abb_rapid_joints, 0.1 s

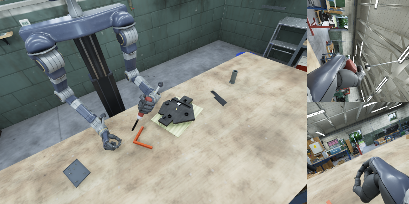R joints -25 -23 1 78 29 33 38, 417 -90 92, 67 64 -36, 74 -60 31, 0, tips 18 39 106, 20 51 107, 6 45 63, -10 43 56, -22 42 51. L joints 15 -8 -13 90 132 -59 -4, 438 65 375, 1 -75 66, -100 0 2, 0, tips 36 -63 102, 19 -34 72, 6 -33 71, -9 -30 65, -22 -30 63. Torso joints 683. Base. Camera 941 -76 829, -67 30 -68, 50 86 -12
T_ROB_R: MoveAbsJ [-25.0,-22.9,0.7,77.7,29.4,32.5,38.4], vmax, fine, tool0;
T_ROB_R: g_MoveTo 0.0;
T_ROB_R: Set_thumb [18.2,38.9,105.6];
T_ROB_R: Set_index [19.7,51.3,107.5];
T_ROB_R: Set_middle [6.5,44.7,62.8];
T_ROB_R: Set_ring [-9.9,42.8,55.9];
T_ROB_R: Set_little [-21.8,42.2,51.1];
T_ROB_L: MoveAbsJ [15.0,-7.7,-12.8,90.1,132.3,-59.0,-4.3], vmax, fine, tool0;
T_ROB_L: g_MoveTo 0.0;
T_ROB_L: Set_thumb [36.0,-63.0,102.4];
T_ROB_L: Set_index [19.5,-34.5,72.0];
T_ROB_L: Set_middle [5.6,-33.4,70.8];
T_ROB_L: Set_ring [-9.3,-30.3,65.4];
T_ROB_L: Set_little [-21.6,-29.6,63.1];
Set_torso [683.3];
Set_base [0.0,0.0,0.0];

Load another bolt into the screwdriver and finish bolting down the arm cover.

T_ROB_R: MoveAbsJ [-21.9,-19.4,-6.6,73.2,33.0,38.1,36.0], vmax, fine, tool0;
T_ROB_R: g_MoveTo 0.3;
T_ROB_R: Set_thumb [18.7,42.4,104.1];
T_ROB_R: Set_index [20.2,47.4,105.1];
T_ROB_R: Set_middle [6.5,44.5,63.5];
T_ROB_R: Set_ring [-10.0,43.1,55.7];
T_ROB_R: Set_little [-21.5,42.1,51.1];
T_ROB_L: MoveAbsJ [15.0,-7.8,-12.8,90.4,132.0,-58.8,-4.2], vmax, fine, tool0;
T_ROB_L: g_MoveTo 0.5;
T_ROB_L: Set_thumb [34.2,-65.4,101.3];
T_ROB_L: Set_index [21.3,-43.6,56.2];
T_ROB_L: Set_middle [5.5,-45.4,57.2];
T_ROB_L: Set_ring [-10.9,-43.4,52.6];
T_ROB_L: Set_little [-21.5,-39.5,48.2];
Set_base [-0.1,0.0,0.0];
